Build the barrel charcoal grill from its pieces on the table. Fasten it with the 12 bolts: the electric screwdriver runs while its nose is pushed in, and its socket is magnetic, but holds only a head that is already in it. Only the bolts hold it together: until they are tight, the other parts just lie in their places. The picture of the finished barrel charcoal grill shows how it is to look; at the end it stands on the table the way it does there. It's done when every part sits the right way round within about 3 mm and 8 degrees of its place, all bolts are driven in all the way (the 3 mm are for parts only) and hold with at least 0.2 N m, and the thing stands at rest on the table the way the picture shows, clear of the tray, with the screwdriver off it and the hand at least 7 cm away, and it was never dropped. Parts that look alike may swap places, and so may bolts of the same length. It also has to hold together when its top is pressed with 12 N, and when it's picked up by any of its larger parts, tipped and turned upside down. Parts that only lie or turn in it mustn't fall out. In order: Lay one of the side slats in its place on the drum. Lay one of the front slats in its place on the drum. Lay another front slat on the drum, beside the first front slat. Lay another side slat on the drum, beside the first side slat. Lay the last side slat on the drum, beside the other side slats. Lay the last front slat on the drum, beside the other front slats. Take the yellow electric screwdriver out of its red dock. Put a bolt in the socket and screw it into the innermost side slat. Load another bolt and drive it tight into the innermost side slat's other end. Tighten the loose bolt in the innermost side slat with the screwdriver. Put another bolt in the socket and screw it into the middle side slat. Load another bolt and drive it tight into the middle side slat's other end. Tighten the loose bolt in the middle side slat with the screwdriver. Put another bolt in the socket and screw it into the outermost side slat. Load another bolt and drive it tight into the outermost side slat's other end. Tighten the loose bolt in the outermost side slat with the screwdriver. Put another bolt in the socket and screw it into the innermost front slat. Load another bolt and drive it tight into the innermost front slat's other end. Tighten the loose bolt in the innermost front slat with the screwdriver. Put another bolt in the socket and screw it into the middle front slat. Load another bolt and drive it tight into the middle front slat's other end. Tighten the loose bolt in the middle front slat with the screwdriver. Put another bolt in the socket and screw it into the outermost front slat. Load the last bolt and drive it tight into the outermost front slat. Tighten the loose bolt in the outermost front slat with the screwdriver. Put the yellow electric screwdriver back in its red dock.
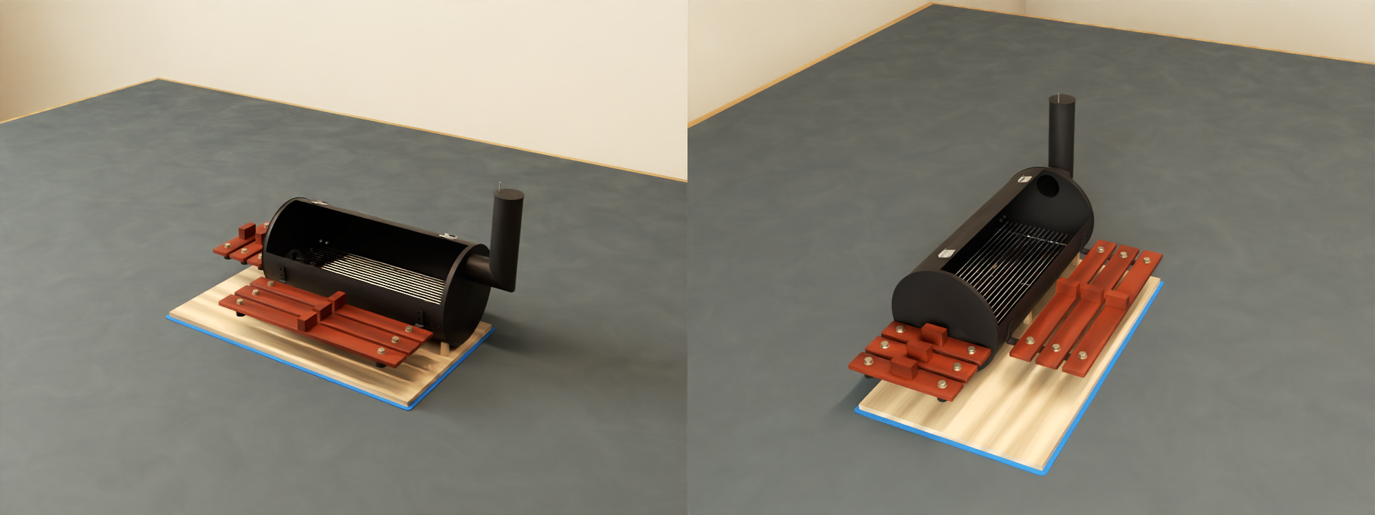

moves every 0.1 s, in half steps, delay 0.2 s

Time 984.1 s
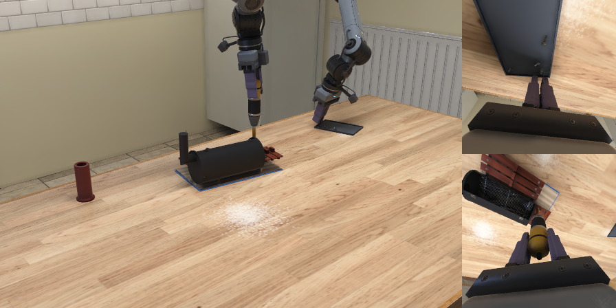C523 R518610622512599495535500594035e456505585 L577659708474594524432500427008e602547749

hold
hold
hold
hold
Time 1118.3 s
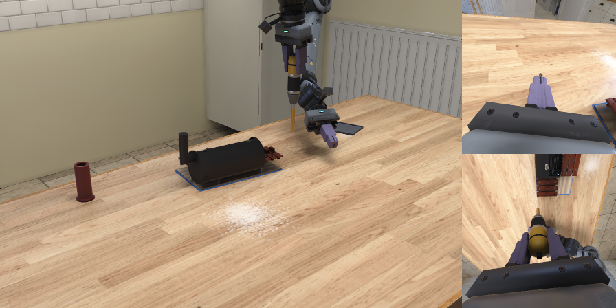C523 R545592617510599508436501577035e478492584 L577649621525544413404501473002e572557723

R564496506500526500500
R576492508498542499500
R581488508498550499500
R583486507500554500500
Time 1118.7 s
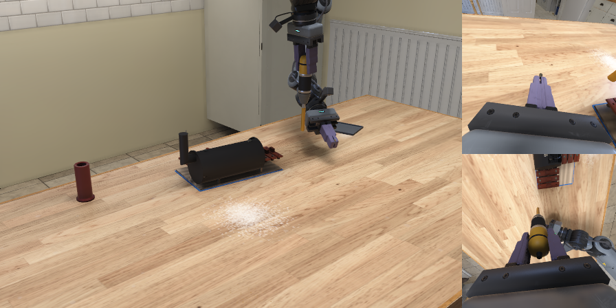C523 R557591618510599505452501588035e489494588 L577649621525544413404501473002e572557723

R579492507500548500500e565506532
R574508508499538497500
R552522505499526497500
R523526502501512498500
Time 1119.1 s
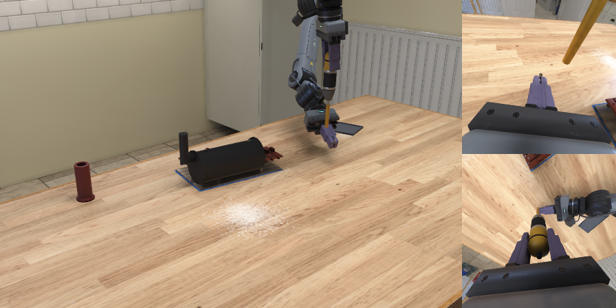C523 R575591620512599501486501599035e503497595 L577649621525544414404501473002e573558724

R504524500
R498514499
R500506500
hold
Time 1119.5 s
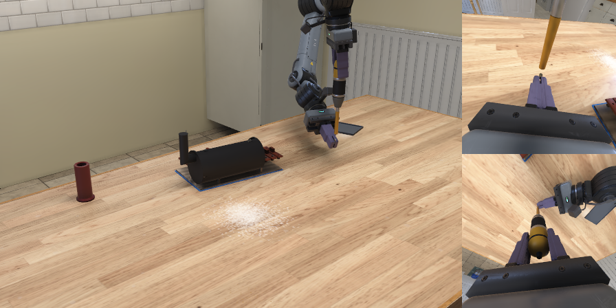C523 R578596621513599501492501600035e505500598 L577649621525544413404501473002e573558724

hold
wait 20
R500502500
R498508499
R497510501
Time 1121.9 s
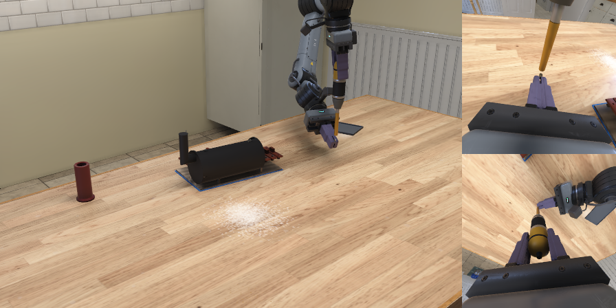C523 R578597621513599500492501600035e506500598 L577649621525544413404501473002e573558724

R500508500
R501504498
R500502500
R500502500
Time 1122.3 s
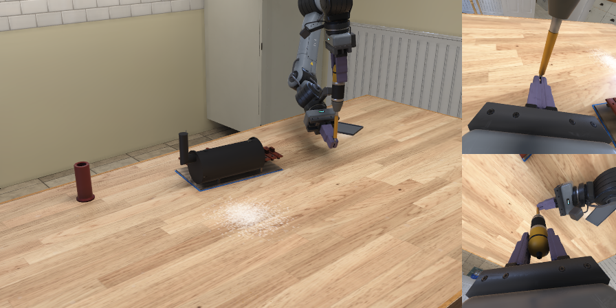C523 R577599621513599500492501600035e506502598 L577649621525544413404501473002e573558724

R500502500
hold
R503500499
R502500501 L500498500
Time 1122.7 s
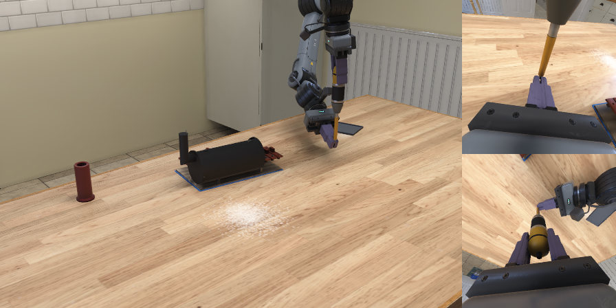C523 R577600621513599501492501600035e505502598 L577649621525544414404501473002e573558724

R499498502
R496498500
R495500496
R500500496
